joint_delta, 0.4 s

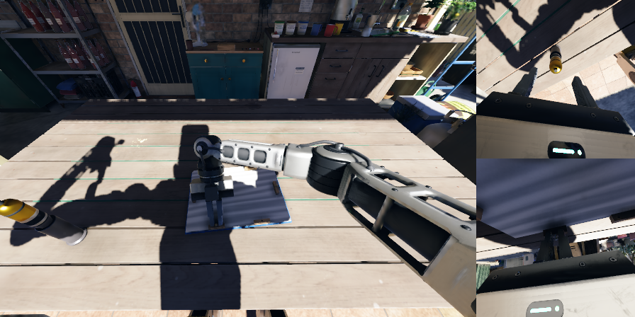R joints 66 -4 -89 66 -79 100 66, 297 66 33, -62 -9 -78, 12 -99 1, 12. L joints 124 105 -99 120 -85 115 -27, 257 460 241, -1 0 -100, -69 -72 0, 68. Torso joints 369. Base. Head 1 47. Camera 120 1 481, 68 1 -73, 2 -100 0

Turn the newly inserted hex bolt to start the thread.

R521536487621443442571509 L500500500500500500500500 E500500
